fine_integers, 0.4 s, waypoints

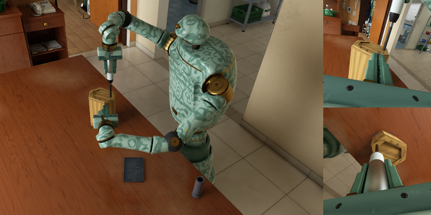R 490 -108 371, 0 0 -100, 98 -17 0, 31. L 551 4 237, -26 -97 0, -97 26 1, 3. Base. Camera 835 1080 1133, -38 -69 -62, -90 42 9
49032,-10823,37136,24035,20182,-14,3059,55069,450,23734,10190,-13157,10124,253,0,0,0

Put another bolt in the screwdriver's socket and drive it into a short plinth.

49049,-10639,37081,24066,20230,20,0,55092,455,23720,10190,-13154,10121,517,1,1,0
